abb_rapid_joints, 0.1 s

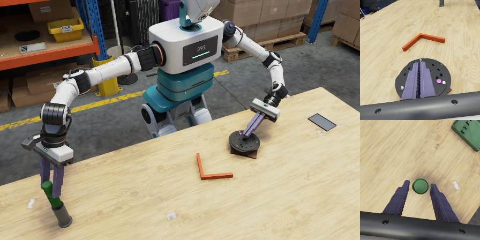R joints 113 89 -95 65 -113 91 -136, 355 -783 190, 11 -35 -93, -95 -31 0, 48. L joints 47 43 -60 100 -73 43 -54, 479 -1 78, 13 -89 -44, -99 -14 -1, 3. Torso joints 276. Base. Camera 1021 -776 927, -61 46 -65, 60 80 0
T_ROB_R: MoveAbsJ [113.2,89.1,-95.2,64.9,-113.4,91.2,-135.5], vmax, fine, tool0;
T_ROB_R: g_MoveTo 48.1;
T_ROB_L: MoveAbsJ [47.1,43.1,-60.1,100.1,-73.4,43.5,-54.0], vmax, fine, tool0;
T_ROB_L: g_MoveTo 3.2;
Set_torso [275.9];
Set_base [0.0,0.0,0.0];

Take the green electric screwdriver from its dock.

T_ROB_R: MoveAbsJ [109.0,90.1,-97.4,64.9,-110.6,85.2,-134.3], vmax, fine, tool0;
T_ROB_L: g_MoveTo 6.6;
Set_base [0.0,-0.1,0.0];
